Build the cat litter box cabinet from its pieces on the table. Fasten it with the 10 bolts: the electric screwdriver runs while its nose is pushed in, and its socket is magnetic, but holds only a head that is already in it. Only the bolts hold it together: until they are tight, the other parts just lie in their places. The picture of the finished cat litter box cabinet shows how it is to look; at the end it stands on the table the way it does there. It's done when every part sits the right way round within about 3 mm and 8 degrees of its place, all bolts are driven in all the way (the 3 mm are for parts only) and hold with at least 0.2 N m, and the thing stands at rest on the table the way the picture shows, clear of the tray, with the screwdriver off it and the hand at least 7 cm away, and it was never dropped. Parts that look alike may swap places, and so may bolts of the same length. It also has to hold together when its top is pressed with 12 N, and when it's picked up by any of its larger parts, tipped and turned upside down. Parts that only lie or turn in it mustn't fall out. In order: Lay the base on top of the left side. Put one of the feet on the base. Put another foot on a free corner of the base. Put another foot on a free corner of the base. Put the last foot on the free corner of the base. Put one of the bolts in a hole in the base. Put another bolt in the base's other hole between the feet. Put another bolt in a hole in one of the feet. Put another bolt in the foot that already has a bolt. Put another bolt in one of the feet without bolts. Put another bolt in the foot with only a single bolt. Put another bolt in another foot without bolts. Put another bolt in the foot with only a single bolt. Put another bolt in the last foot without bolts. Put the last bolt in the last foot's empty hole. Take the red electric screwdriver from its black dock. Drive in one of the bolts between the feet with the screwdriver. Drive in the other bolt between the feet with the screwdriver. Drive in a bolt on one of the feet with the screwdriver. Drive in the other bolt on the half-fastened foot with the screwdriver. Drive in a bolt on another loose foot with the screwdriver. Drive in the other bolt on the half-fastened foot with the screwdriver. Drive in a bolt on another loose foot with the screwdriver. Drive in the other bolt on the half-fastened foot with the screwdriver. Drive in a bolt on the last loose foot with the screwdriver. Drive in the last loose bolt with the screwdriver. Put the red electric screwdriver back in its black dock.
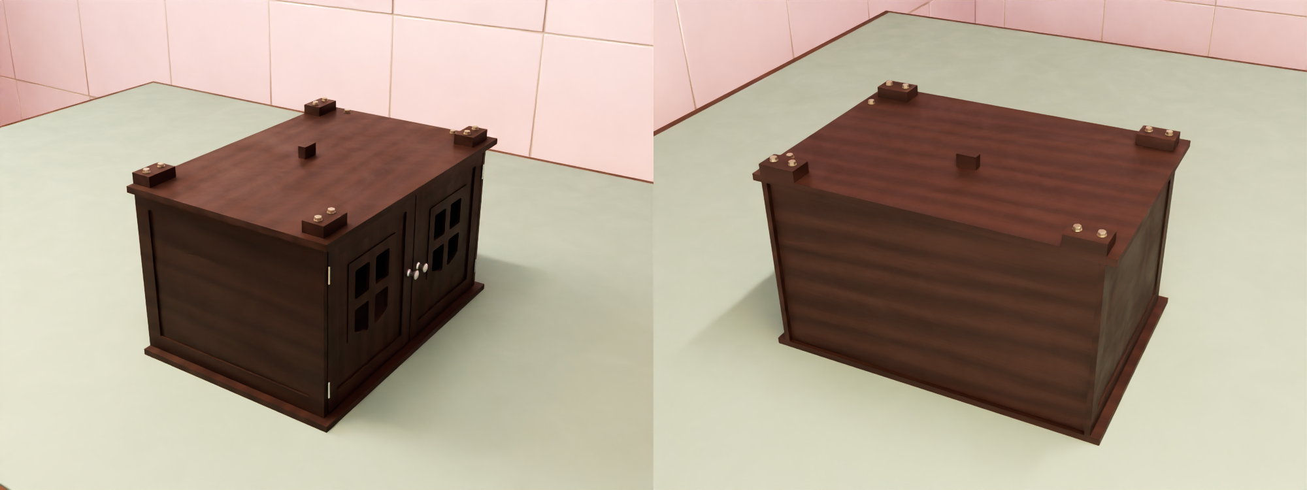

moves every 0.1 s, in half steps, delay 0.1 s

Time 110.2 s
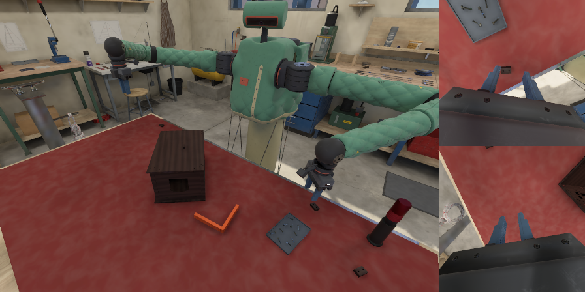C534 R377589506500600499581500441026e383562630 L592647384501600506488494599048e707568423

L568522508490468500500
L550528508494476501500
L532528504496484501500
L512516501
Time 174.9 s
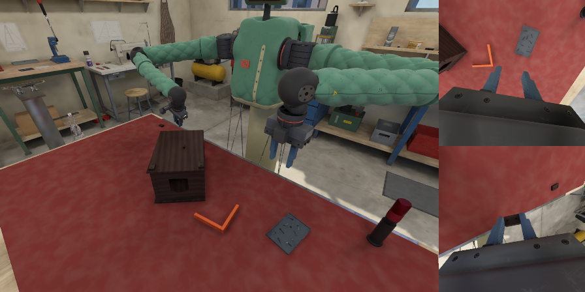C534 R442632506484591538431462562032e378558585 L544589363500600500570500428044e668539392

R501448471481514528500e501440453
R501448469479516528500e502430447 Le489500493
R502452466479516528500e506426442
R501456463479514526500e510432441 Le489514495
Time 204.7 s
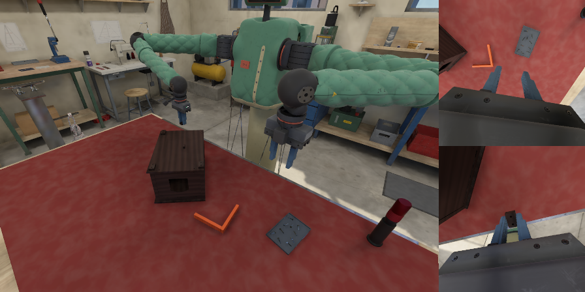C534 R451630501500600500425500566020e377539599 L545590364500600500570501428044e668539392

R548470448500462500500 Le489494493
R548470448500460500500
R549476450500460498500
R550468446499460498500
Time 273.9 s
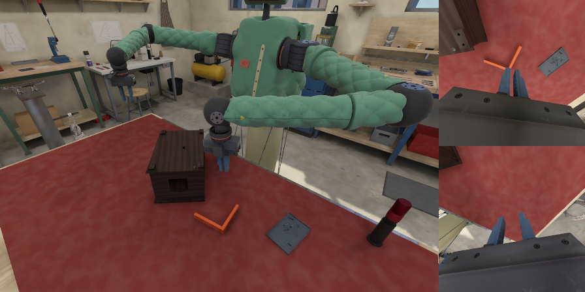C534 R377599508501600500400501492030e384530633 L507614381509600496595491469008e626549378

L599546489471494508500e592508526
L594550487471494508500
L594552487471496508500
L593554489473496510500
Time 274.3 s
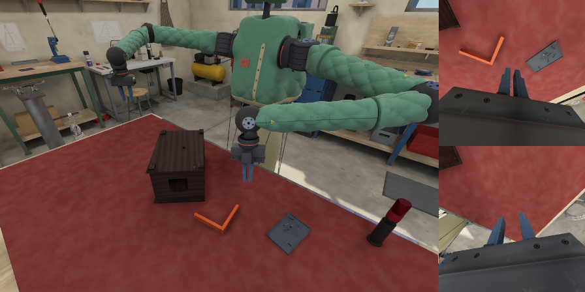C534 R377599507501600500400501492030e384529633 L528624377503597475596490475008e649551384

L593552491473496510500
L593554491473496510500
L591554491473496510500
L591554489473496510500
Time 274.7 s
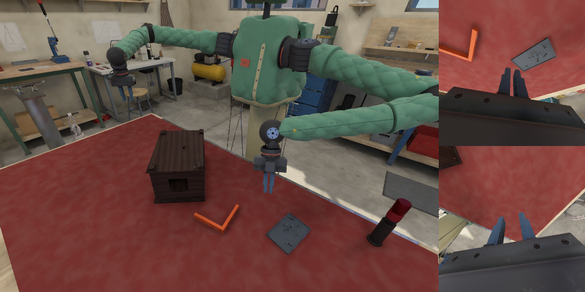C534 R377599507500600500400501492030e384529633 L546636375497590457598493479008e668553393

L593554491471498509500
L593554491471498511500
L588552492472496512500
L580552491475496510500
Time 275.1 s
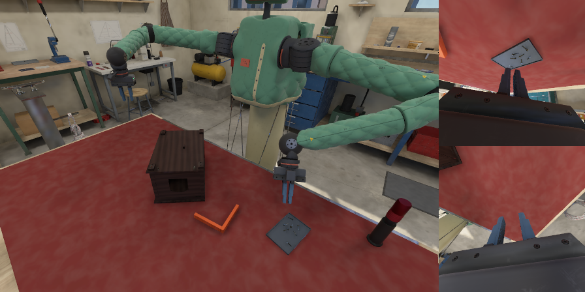C534 R377599507500600500400501492030e384529632 L566648372491579440598497483008e685554404

L560548490482498508500
L538548488486500505500
L514534493493500502500
L505518497
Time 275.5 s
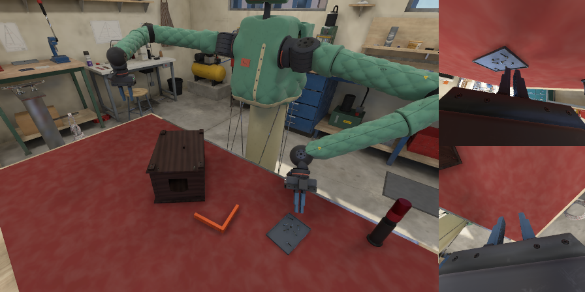C534 R377599507500600500400500492030e384529632 L576658370488571430599500484008e692554409

hold
hold
hold
hold
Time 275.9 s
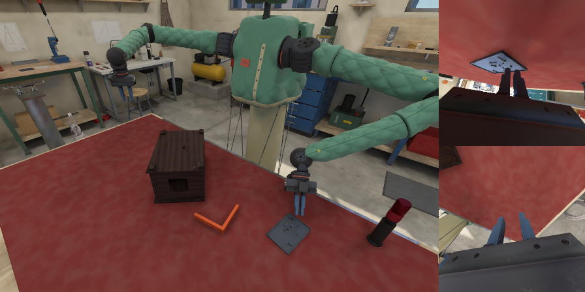C534 R377599507500600500400501492030e384529632 L577659369488571430599501484008e692555409

hold
hold
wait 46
L499500494
L496504481500502500500
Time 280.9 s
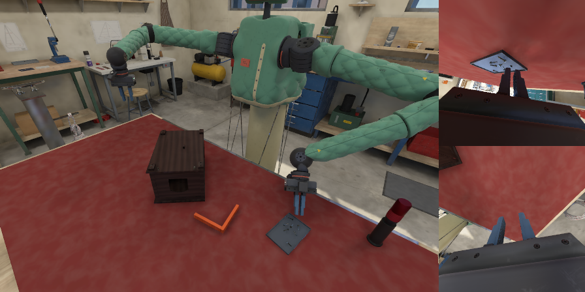C534 R377599507500600500400501492030e384529632 L576659369488571430599501484008e691555409

L495510468500504500500
L496514464500506502500
L497514470
L499512479500502500500
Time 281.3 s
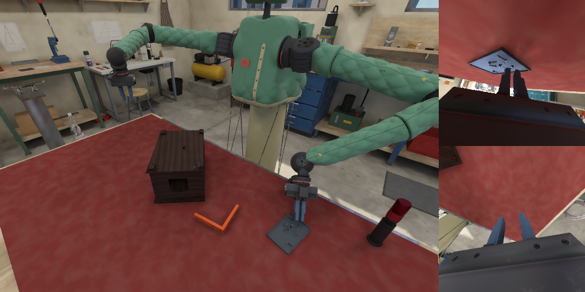C534 R377599507500600500400501492030e384529632 L575662364486571431598501482008e690556408

L500510490
L500508498
hold
L500500502
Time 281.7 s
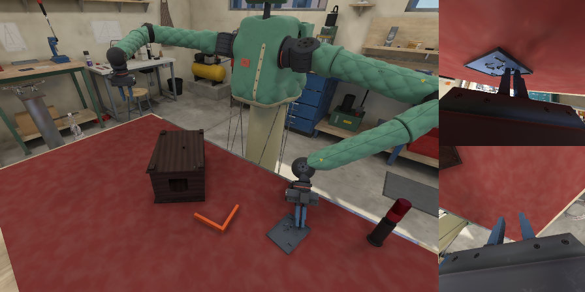C534 R377599507500600500400500492030e384529632 L575665360486571431598501481008e689557407

L501498502500500500492
hold
hold
hold
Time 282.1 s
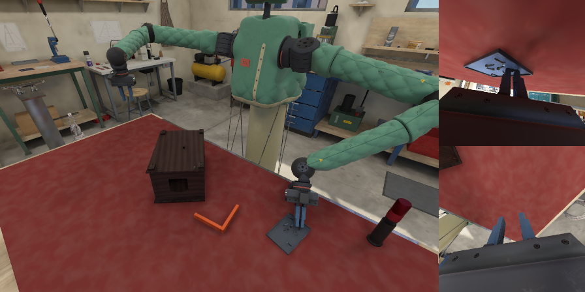C534 R377599507500600500400500492030e384529632 L575665360486571431598501481006e689557407

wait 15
L498490501500498502500
L493472504501494506500
L482454506504486511500
L471450509505478515500e481496483
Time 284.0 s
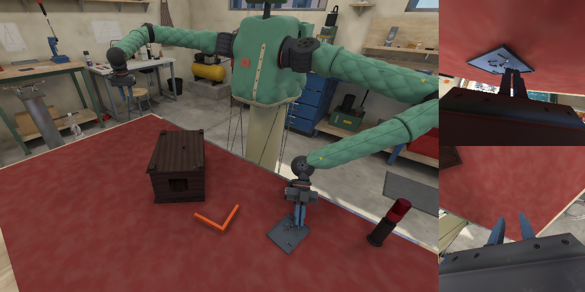C534 R377599507500600500400501492030e384529632 L574662361486571431599504484006e689557407

L460456511506472520500
L456462512505470522500
L454464514507468522500
L454464514505470524500
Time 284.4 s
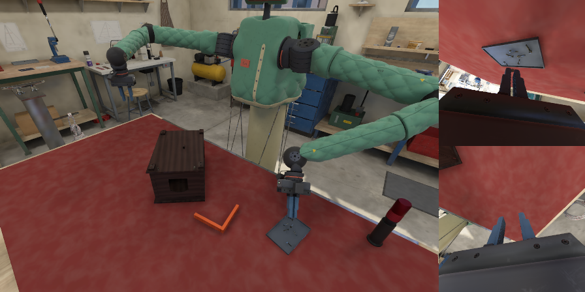C534 R377599507500600500400501492030e384530632 L566653363489572431598518504006e686556404

L451462515505468524500
L456464514505468522500
L454464514505470522500
L454464512503470521500
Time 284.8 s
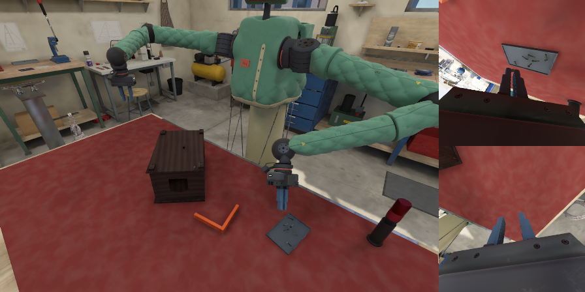C534 R377599507500600500400501492030e384529632 L556646366493573433590533527006e678559400

L454464512503468521500
L454464512503468521500e446510468
L454464514503468521500
L454464512503468521500
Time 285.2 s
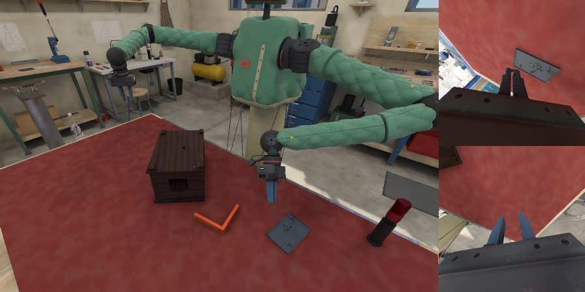C534 R377599507500600500400501492030e384530632 L546639368497574433575546547006e670561395

L456464512501468521500
L456464512501468521500
L456464512501468521500
L456466510501468521500
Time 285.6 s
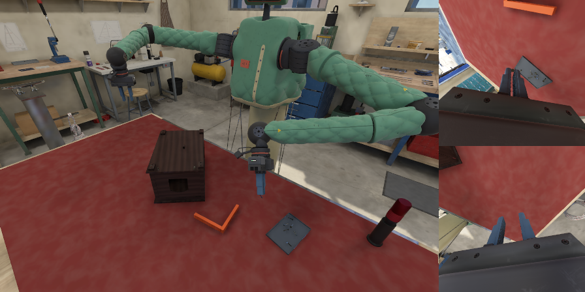C534 R377599507501600500400501492030e384530633 L536631370501576435554555564006e660563390

L456466512501468521500
L456464512499468520500
L456464512499468520500
L456466512499468520500
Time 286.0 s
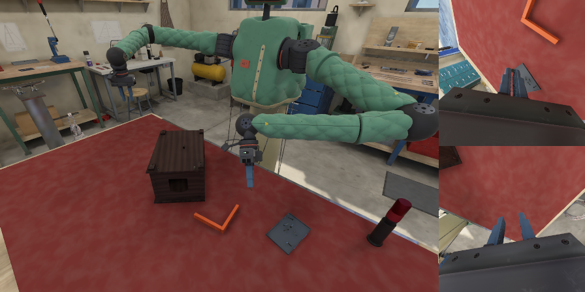C534 R377599507501600500400501492030e384530633 L527624373505576436529561574006e649566386

L456466512499468520500e436512483
L456466510499468520500
L454464510499466520500
L454468512497466520500
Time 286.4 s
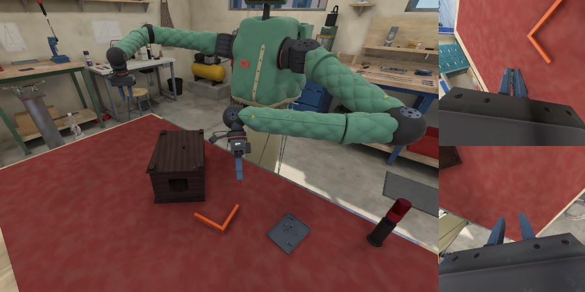C534 R377599507501600500400501492030e384530633 L517618375508577437501563578006e637569383

L454470514497468520500
L452474513497468520500
L454478514497468520500e428510491
L452480513495466519500e427484489
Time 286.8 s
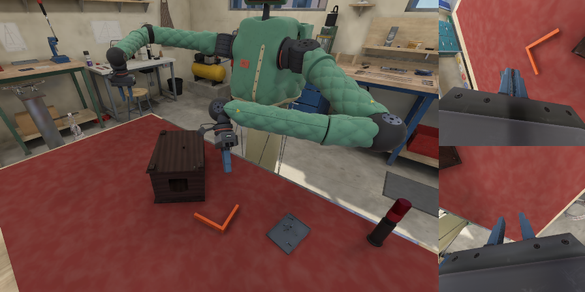C534 R377599508501600500400501492030e384530633 L507612378512578439474562574006e624573381

L451480515495466519500e425464486
L449482515497468520500e425456486
L451488515497468520500e425458488
L449488515495468519500e424456490
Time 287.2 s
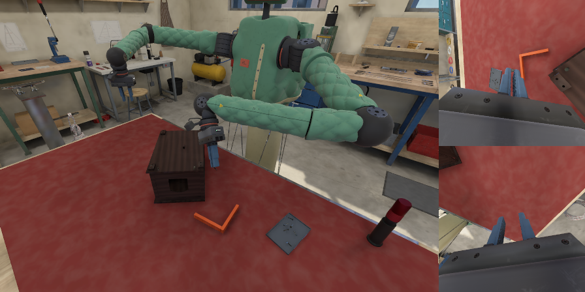C534 R377600508501600500400501492030e384529633 L496609381516578440448558563006e610566379

L447492514495468519500e421454493
L447494514495466519500e420452497
L447494514495466519500e419452501
L449496515495466519500e419450503
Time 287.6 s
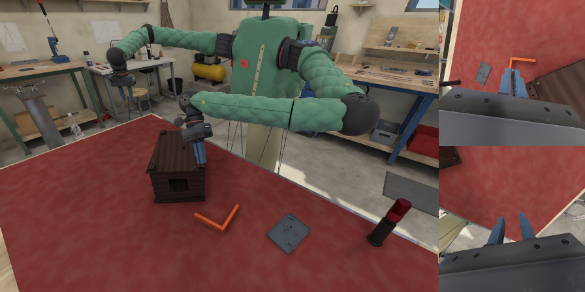C534 R377599507501600500400501492030e384530633 L484608384520579442427552545006e596556377

L451500515494468517500e422452506
L451496515494468517500e422452510
Re495496485 L449494515493466519500e419446513
L449502515493466519500e418450515
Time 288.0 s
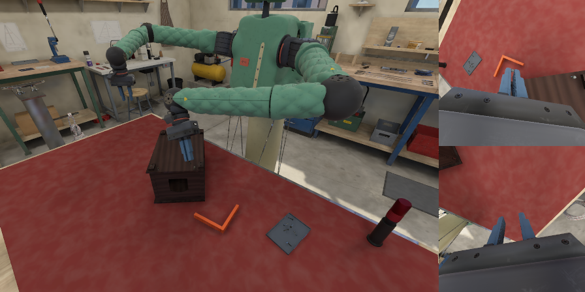C534 R377599507501600500400501492030e384528633 L473608387524579443413543524006e581545379

Re495512486 L447498516491468519500e417450521
L447490516491468519500e418444526
Re495512485 L451502517491466519500e419464528
L449494515491466519500e421468528
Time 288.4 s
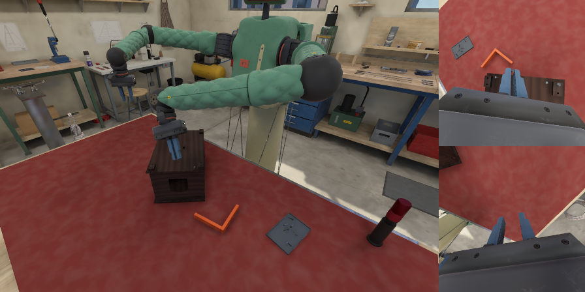C534 R377600508501600500400501492030e384530633 L462609391527579445405532499006e565533382

L449494515491466519500e421470530
L451500517492466517500
L449498516490468516500
L449498516489468518500e429504532
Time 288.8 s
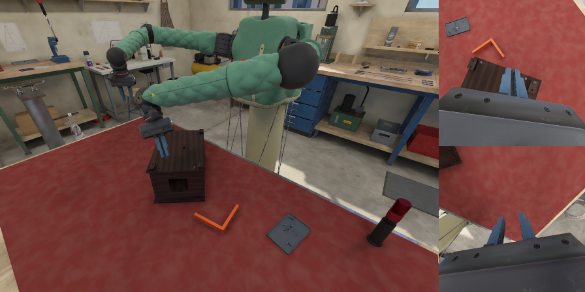C534 R377600508501600500400501492030e384529633 L451608394531579447406519474006e552527388

L449500516489466518500e423486539
L449500516488466518500
L455510516490470514500
L471526509493480511500
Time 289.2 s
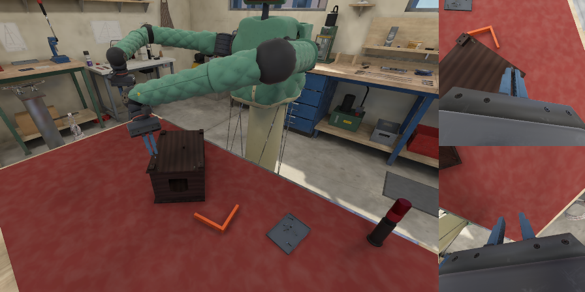C534 R377599508501600500400501492030e384529633 L440609398534579449413505450006e539525394

L483528504496490507500e463530518
L496518501497496503500
hold
hold
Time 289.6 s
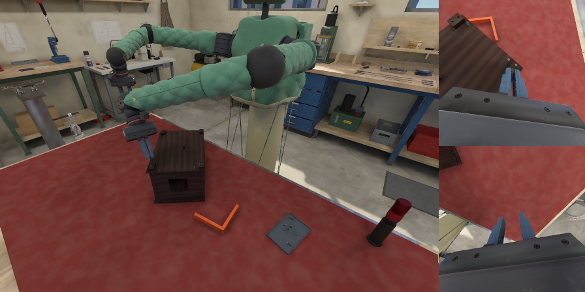C534 R377599507501600500400501492030e384529633 L436614399535579449417501444006e534529397

hold
hold
hold
hold
hold
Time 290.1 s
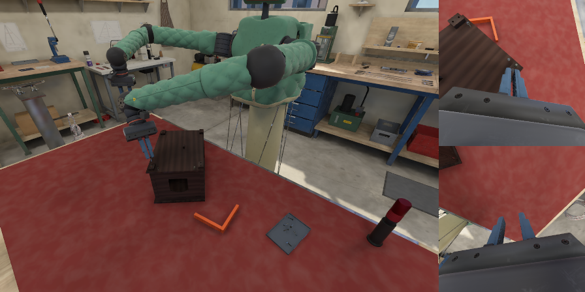C534 R377599508501600500400501492030e384529633 L436614399535579449417501444006e534529397

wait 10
L502500500
L502506499
L502510499
L504510499
